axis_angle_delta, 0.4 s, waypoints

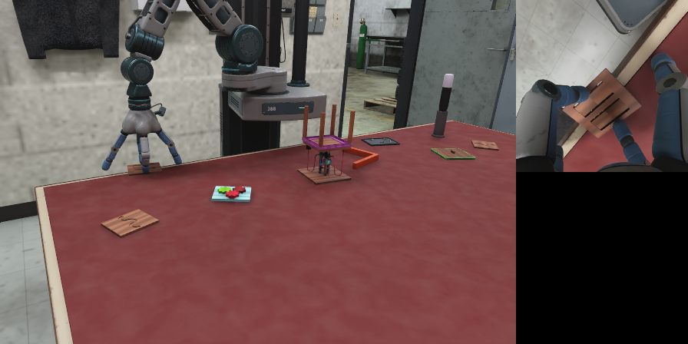R 276 -429 781, 0 -1 -100, 100 10 0, 55, tips 0 -38 157, 97 0 156, 0 37 157, -104 0 153. Base. Camera 1402 -403 1169, -90 25 -36, 26 96 2

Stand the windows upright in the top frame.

position: -0.6 2.4 -0.1; rotation: 0.01 0.01 1.00 27.1; gripper: 4.1; thumb: 0.0 0.5 -0.1; index: 0.0 0.0 0.0; middle: 0.0 -0.8 -0.2; ring: 0.4 0.0 0.1
base: 0.0 0.0 0.0
